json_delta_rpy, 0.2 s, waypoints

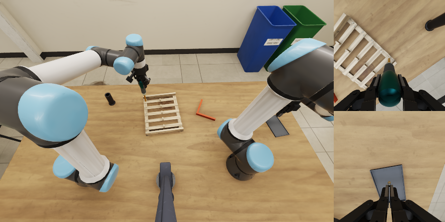R 352 -735 80, -17 1 -98, -4 -100 -1, 2. L 530 129 193, -1 1 -100, 64 77 0, 37. Camera -91 -3 850, 53 -2 -85, -3 -100 0

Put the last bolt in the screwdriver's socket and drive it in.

{"right": {"position": {"x": 5.5, "y": 46.1, "z": 7.1}, "rotation": {"roll": -0.1, "pitch": -6.6, "yaw": 11.8}, "grip": 0.00}, "left": {"position": {"x": -0.1, "y": 0.0, "z": -3.3}, "grip": 0.32}}
